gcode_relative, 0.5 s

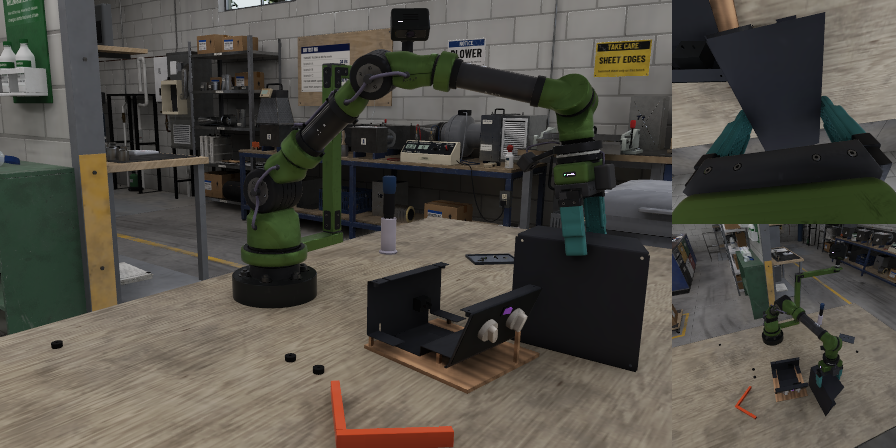R 557 123 172, 18 0 -98, -1 100 0, 94. Camera 821 -805 378, -62 76 -20, 77 64 0

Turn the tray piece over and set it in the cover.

G91 G1 X0.1 Y-0.7 Z-0.9 A0.5 B0.3 C-0.5 S53.5
